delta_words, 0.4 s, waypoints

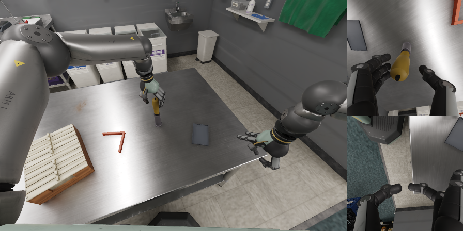R 330 509 230, 0 100 0, -29 0 96, 12, tips 0 -16 129, 23 101 131, 0 14 131, -23 103 129. L -107 503 542, 9 100 3, -98 8 21, 62, tips 0 41 145, 23 -39 146, 0 -40 147, -23 -39 147. Base. Camera 701, 0 75 66, 100 0 0

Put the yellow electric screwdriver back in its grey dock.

R right 0 tipaway 0 open 1t500500500i500502498m500500500r500500501 L left 1 up 62 near 1 open 4t500502500i500498500m500499500r500498500 B500500500
